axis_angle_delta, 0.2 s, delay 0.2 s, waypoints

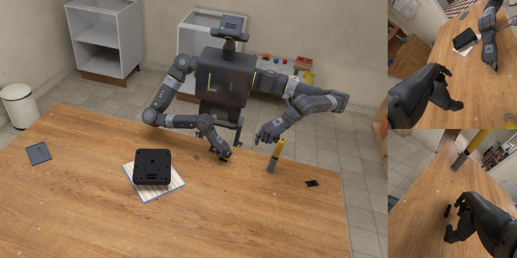R 280 72 34, 0 0 -100, 16 99 0, 33, tips 15 14 108, 15 80 110, 6 44 74, -10 40 66, -21 39 59. L 381 270 287, 1 -1 -100, -50 86 -2, 52, tips 15 -1 124, 15 -92 125, 7 -44 74, -10 -40 66, -21 -39 59. Base. Camera 1382 169 1126, -75 -17 -65, -28 96 7

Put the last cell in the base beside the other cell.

right position: 0.1 1.1 -0.4; rotation: 0.82 -0.56 -0.10 0.4; gripper: 3.2; thumb: -0.1 -0.1 0.1; index: 0.0 0.0 0.0; middle: 0.0 0.0 0.0; ring: 0.0 0.0 0.0; little: 0.0 0.0 0.0
left position: 0.0 -0.1 0.0; gripper: 5.2; thumb: 0.0 0.1 0.0; index: 0.0 0.0 0.0; middle: 0.0 0.0 -0.1; ring: 0.0 0.0 0.0; little: 0.0 0.0 0.0
base: 0.0 0.0 0.0
